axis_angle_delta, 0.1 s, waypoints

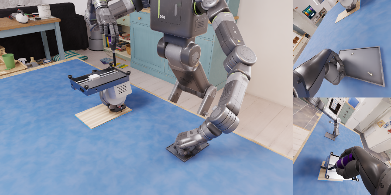R 424 -23 327, -3 3 -100, 33 94 2, 28, tips 18 27 125, 24 70 125, 6 70 125, -10 43 56, -22 42 51. L 481 457 -2, 1 -3 -100, -52 85 -3, 0, tips 18 -41 105, 19 -54 107, 7 -45 63, -10 -43 56, -22 -41 51. Base. Camera 1058 834 621, -62 -62 -49, -71 70 0

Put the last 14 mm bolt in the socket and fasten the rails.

right position: 0.0 0.0 0.1; gripper: 1.4; thumb: 0.3 3.2 -1.3; index: -0.2 -1.6 -0.5; middle: -0.1 -1.7 -0.8; ring: 0.0 0.0 0.0; little: 0.0 0.0 0.0
left position: -0.2 0.0 1.3; gripper: 0.1; thumb: 0.0 -0.2 0.0; index: 0.0 0.1 -0.1; middle: 0.0 0.1 0.2; ring: 0.0 0.1 0.2; little: 0.1 0.0 0.2
base: 0.0 0.0 0.0
